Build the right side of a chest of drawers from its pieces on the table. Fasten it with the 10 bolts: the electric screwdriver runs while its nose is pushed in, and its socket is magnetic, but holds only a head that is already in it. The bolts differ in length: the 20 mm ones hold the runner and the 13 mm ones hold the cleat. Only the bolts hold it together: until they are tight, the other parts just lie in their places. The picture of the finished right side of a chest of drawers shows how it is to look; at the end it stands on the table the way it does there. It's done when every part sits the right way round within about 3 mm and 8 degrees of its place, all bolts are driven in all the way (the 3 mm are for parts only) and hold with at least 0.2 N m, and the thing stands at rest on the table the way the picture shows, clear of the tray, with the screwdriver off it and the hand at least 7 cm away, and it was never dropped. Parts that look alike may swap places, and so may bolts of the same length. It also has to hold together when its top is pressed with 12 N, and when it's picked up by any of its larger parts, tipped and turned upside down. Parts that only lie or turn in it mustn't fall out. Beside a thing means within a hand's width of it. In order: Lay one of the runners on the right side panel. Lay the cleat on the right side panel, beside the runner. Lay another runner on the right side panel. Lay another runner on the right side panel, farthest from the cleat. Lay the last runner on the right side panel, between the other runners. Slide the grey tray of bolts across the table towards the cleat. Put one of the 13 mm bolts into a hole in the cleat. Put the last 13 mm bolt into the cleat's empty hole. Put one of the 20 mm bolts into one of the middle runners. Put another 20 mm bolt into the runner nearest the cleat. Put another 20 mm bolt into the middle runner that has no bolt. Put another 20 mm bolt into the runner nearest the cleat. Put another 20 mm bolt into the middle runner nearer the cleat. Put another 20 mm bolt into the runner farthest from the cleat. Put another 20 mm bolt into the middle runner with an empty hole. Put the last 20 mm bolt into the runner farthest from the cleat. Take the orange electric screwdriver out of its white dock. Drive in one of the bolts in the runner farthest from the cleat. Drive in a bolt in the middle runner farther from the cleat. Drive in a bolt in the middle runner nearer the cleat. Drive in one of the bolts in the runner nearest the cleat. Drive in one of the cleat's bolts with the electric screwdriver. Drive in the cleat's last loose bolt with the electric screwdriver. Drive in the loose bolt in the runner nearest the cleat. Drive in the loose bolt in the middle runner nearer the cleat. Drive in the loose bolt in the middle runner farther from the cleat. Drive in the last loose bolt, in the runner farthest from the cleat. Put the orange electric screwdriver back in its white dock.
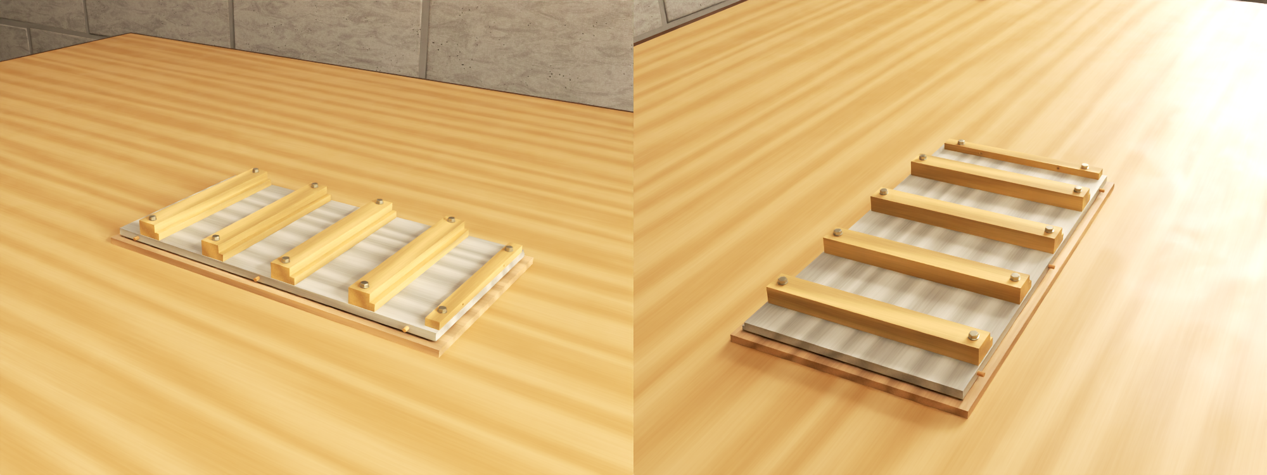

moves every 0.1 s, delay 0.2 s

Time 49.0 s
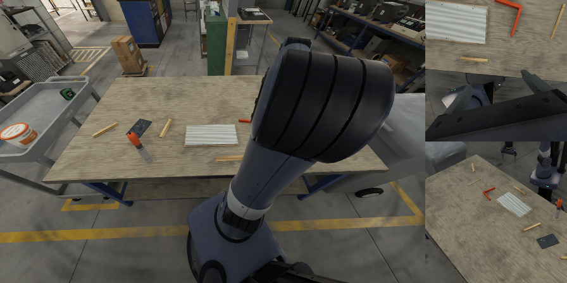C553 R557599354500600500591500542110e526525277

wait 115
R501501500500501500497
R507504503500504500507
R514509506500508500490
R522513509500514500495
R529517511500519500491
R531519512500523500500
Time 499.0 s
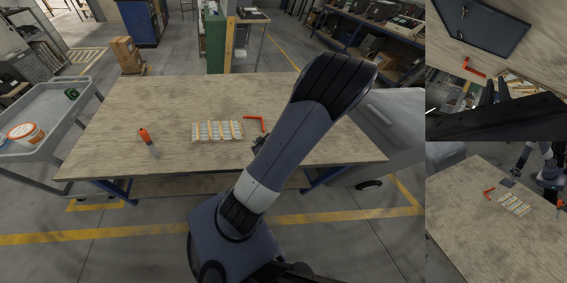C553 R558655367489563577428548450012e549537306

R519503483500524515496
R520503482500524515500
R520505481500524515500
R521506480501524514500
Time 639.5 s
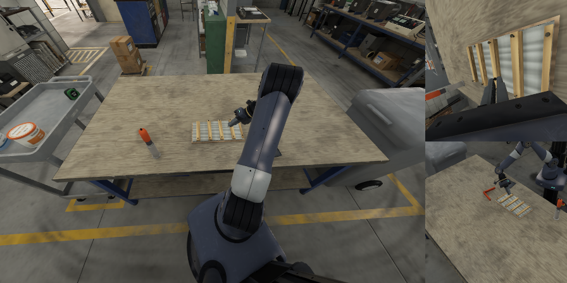C553 R522655396432574503572564527006e542554335

R477498508514476498500
R478499507515476499500
R477499507515476499500
R477499509514477500500
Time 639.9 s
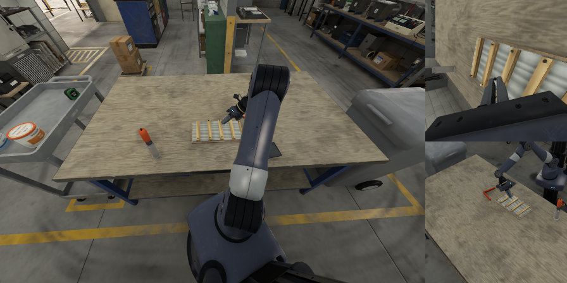C553 R513654400435576495557553563006e536556339

R476501510513477500500
R475501510513476500500
R475500510513476500500
R475498509513476501500
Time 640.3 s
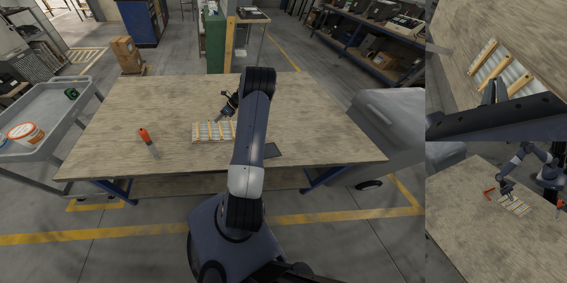C553 R502655404439578488529536589006e530559342

R473500509513476501500
R471501510513477502500
R469502511512477502500
R469503512511478502500
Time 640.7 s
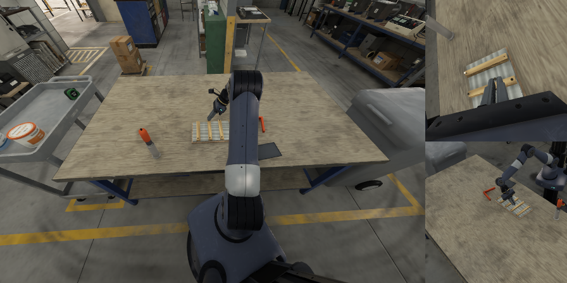C553 R491655409444581482494518598006e523563346

R472505511510481502500
R477508509508486501500
R487512504
R496512500501499501500
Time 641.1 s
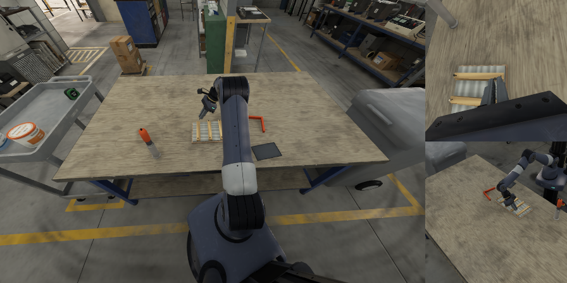C553 R480659413448582477462502592006e518572351

R501506499500500501500
hold
hold
hold
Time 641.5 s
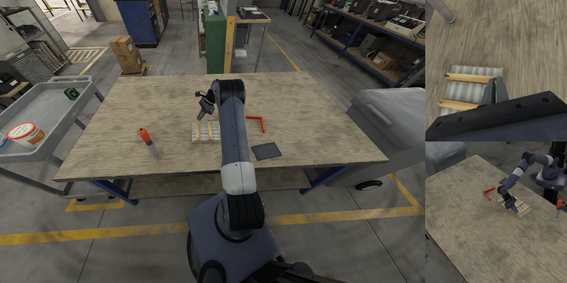C553 R478663414448582476459500591006e516576353

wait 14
R500500500500500499500
R500501500499500499500
R500502500
R500502500
R500501499
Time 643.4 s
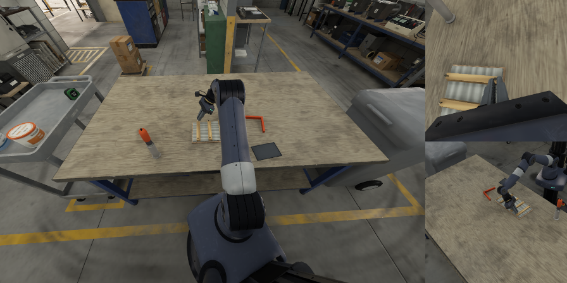C553 R478663414449583476459501591006e516576353

R500501499
hold
R501501499
hold
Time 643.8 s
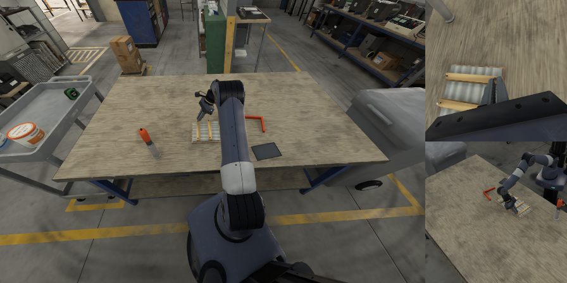C553 R478664414449583476459502591006e516577353

R501501499
R500501499
hold
R500500499
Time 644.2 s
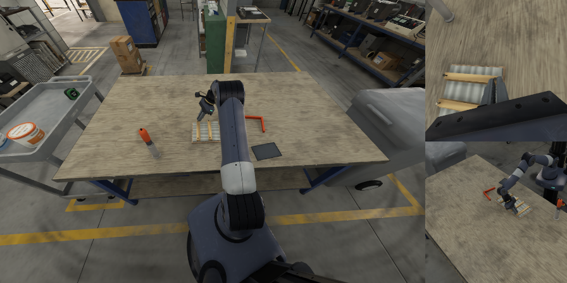C553 R478665414449583476459502591006e516577354

R500500499
R500501499
hold
hold
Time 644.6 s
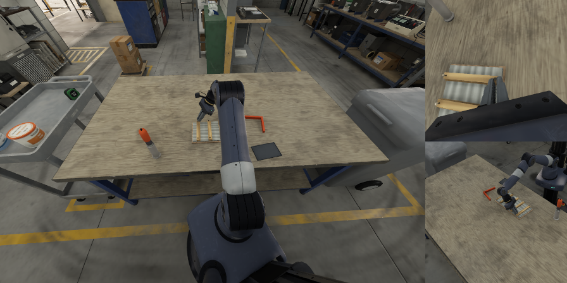C553 R478665414449583476459502591006e516578354

hold
hold
hold
hold
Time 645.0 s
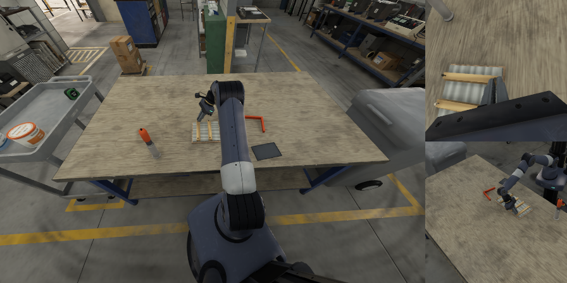C553 R478666414449583476459502591006e516578354

hold
hold
hold
hold
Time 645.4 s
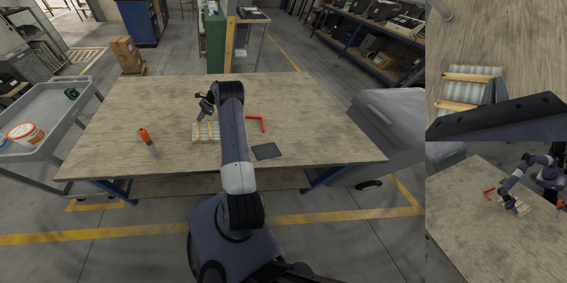C553 R478666414449583476459502591006e516578354

hold
hold
hold
hold
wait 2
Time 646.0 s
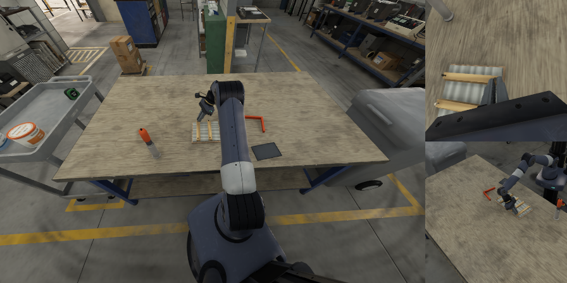C553 R478666414449583476459502591006e516578354

hold
hold
hold
hold
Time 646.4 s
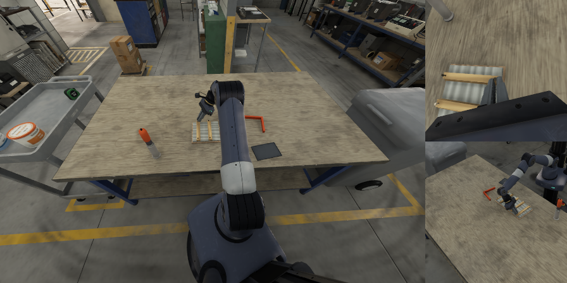C553 R478666414449583476459502591006e516578354

hold
hold
hold
hold
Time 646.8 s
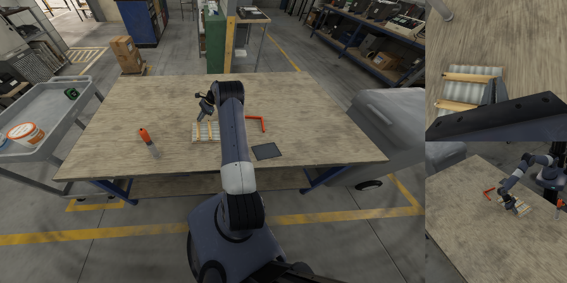C553 R478666414449583476459502591006e516578354

hold
hold
hold
hold
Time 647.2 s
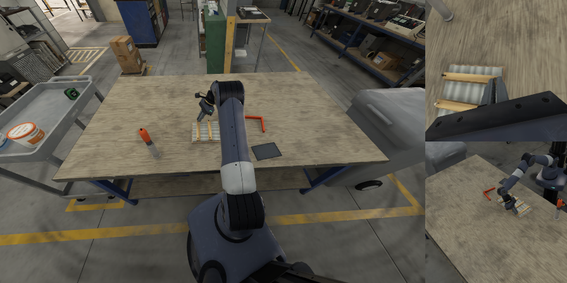C553 R478666414449583476459502591006e516578354

hold
hold
hold
hold
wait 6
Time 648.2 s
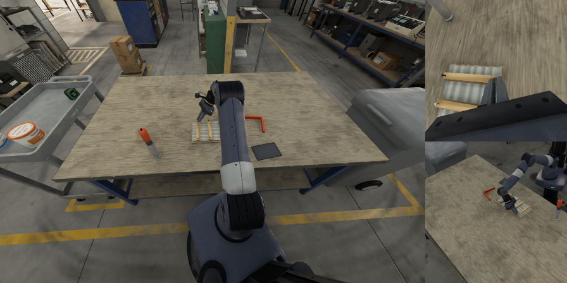C553 R478666414449583476459502591006e516578354

hold
hold
hold
hold
hold
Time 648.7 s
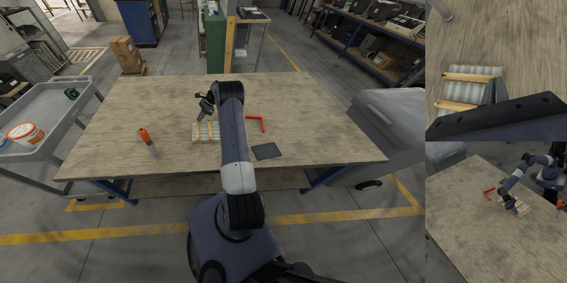C553 R478666414449583476459502591006e516578354

hold
hold
hold
hold
hold
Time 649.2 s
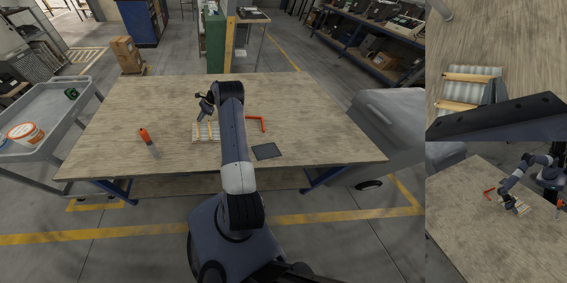C553 R478666414449583476459502591006e516578354

hold
hold
hold
hold
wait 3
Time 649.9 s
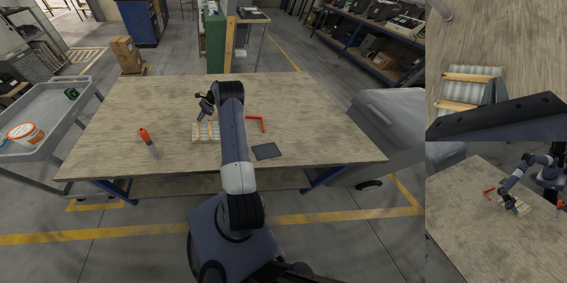C553 R478666414449583476459502591006e516578354

hold
hold
hold
hold
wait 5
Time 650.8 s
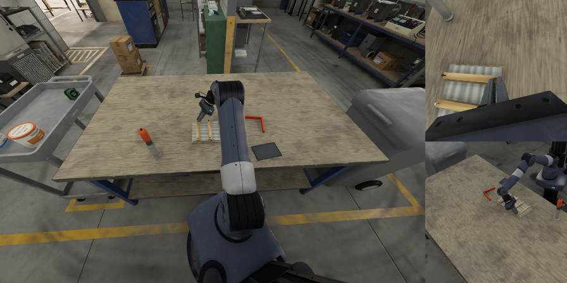C553 R478666414449583476459502591006e516578354

hold
hold
hold
hold
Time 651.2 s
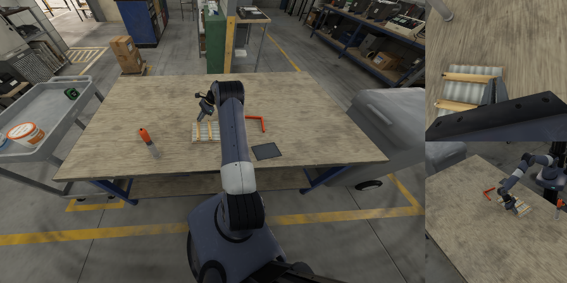C553 R478666414449583476459502591006e516578354

hold
hold
hold
hold
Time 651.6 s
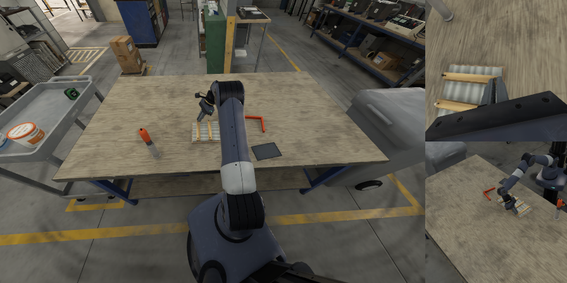C553 R478666414449583476459502591006e516578354

hold
hold
hold
hold
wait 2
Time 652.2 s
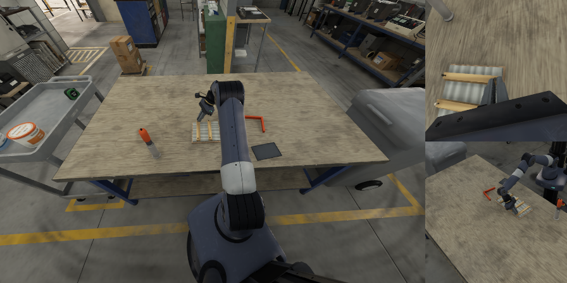C553 R478666414449583476459502591006e516578354

hold
hold
hold
hold
hold
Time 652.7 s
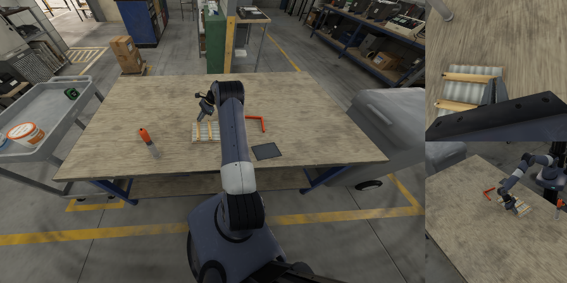C553 R478666414449583476459502591006e516578354

hold
hold
hold
hold
hold
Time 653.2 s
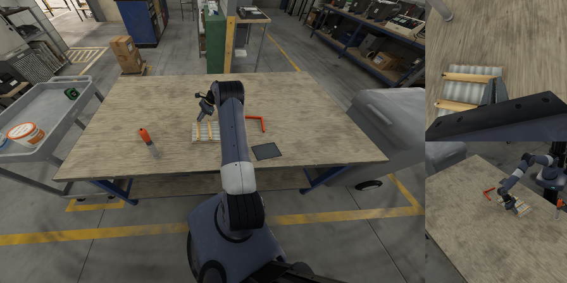C553 R478666414449583476459502591006e516578354

R500500500
R500501500
R501501499
R501500499500500500514
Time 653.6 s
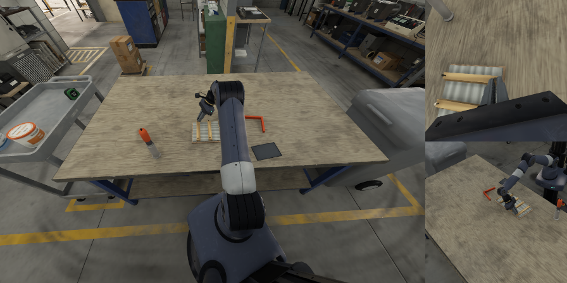C553 R478666414449583476459502591006e516578354

R500499500500500500508
hold
R500499499
hold
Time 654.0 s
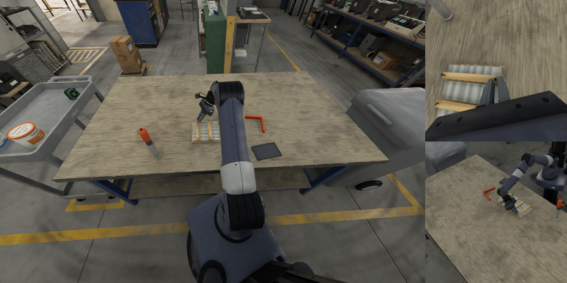C553 R478666414449583475459502591014e516578354

hold
R500498499
R500496499
R500493499
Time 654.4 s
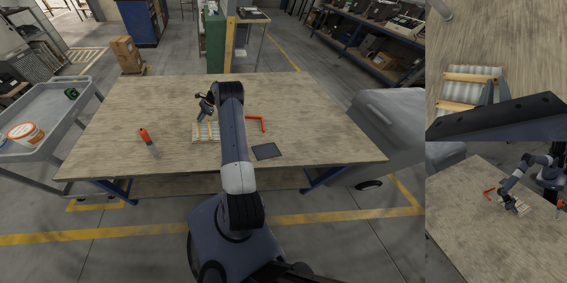C553 R478666414449583475459502591014e516578354

R500488499
R500483498500500500503
R499479486499501498500
R497477472497503495507
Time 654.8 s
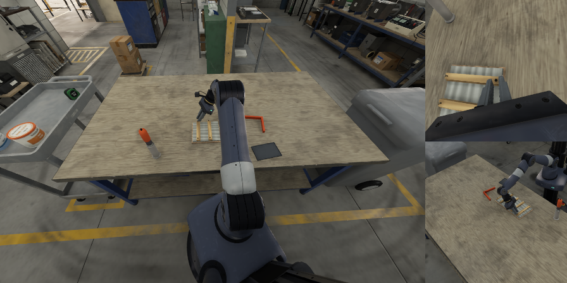C553 R478663414449583475459502591014e516577353

R496477460496505493500
R497479455495506491504
R499479452494507490500
R500479452494508490504
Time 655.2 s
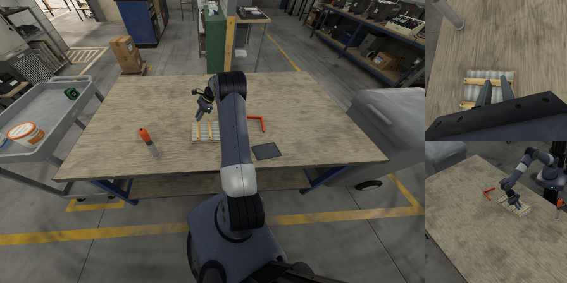C553 R477654404453585475463507593022e514564345

R500480452495509489500
R499480451496509488504
R497480454496510487500
R495479457497511487505
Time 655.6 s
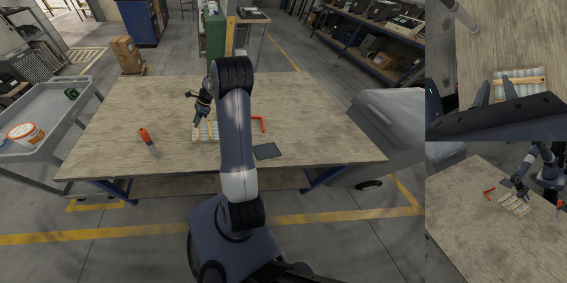C553 R476646383464589473477519595030e512548329

R490478458498513487500
R485477459499515487505
R480477464501516487500
R476478470502516488505
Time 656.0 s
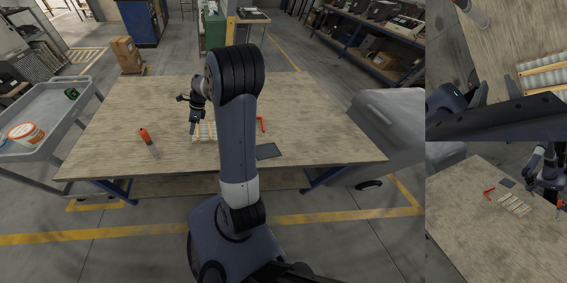C553 R474637364477594475498525597039e511537311

R470479478503516489500
R464479485504517490504
R459481494505516492500
R455483500505515494504
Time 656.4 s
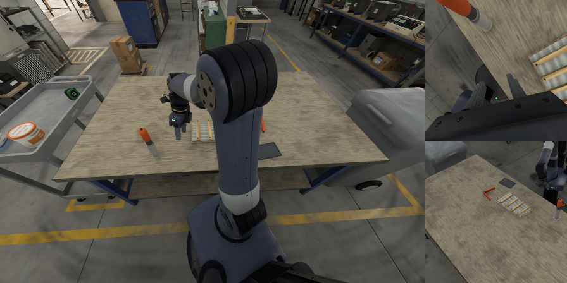C553 R463628351490598483526519595049e509532297

R455485504505513495500
R456487505505512497504
R455487506505511498500
R459487505504509499500
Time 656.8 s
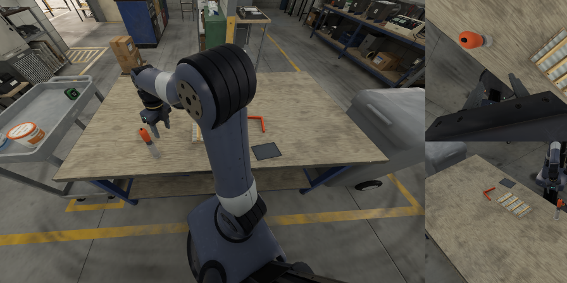C553 R445620350498600492548508587057e502534297

R466488504503506499500
R475490502502504500500
R487494501501502500500
R496498500501501500504
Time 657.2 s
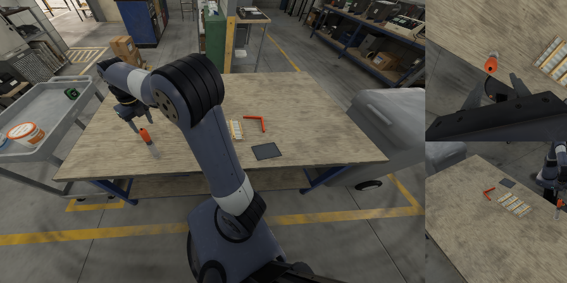C553 R427615352500600498559501580061e491539301

hold
hold
R502499500500500501497
hold
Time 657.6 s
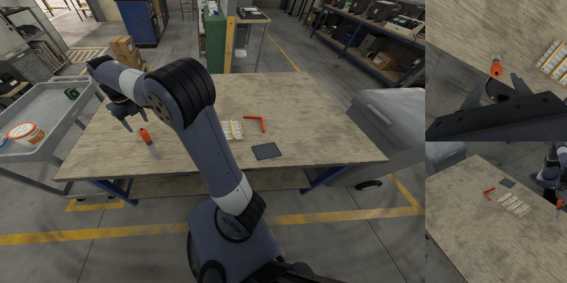C553 R423614352501600500561500579065e489540301

hold
hold
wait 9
R500502501500500500497
R498507503500500500507
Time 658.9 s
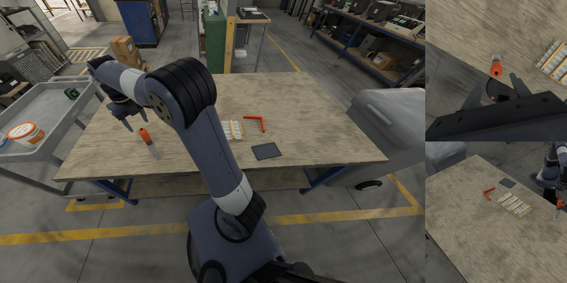C553 R423614352500600500561500579062e489540301

R498516503
R501526501
R502532500500500500497
R502533500
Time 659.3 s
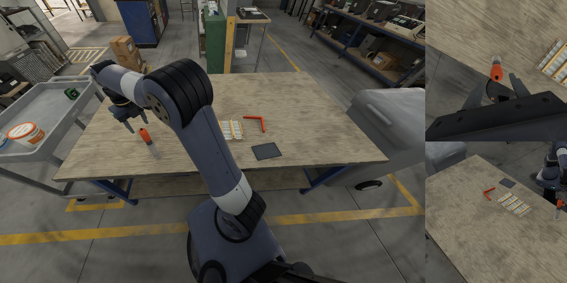C553 R422619353500600500561500579059e487541302

R502530500
R501521500
R501516500
R500513499
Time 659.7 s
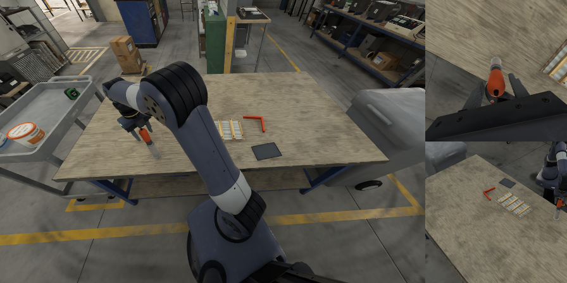C553 R423632353501600500561500579056e485543304

R501509499500500500503
R501504499
hold
R501499500500500501496
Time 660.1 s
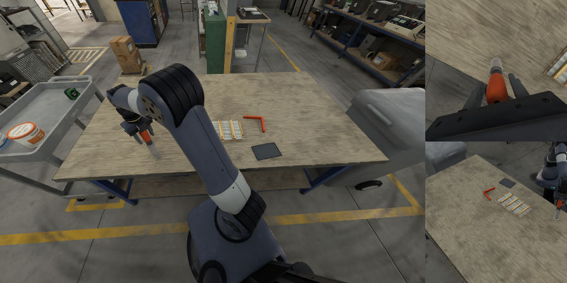C553 R423637353501600500561500579059e483544306

hold
hold
hold
hold
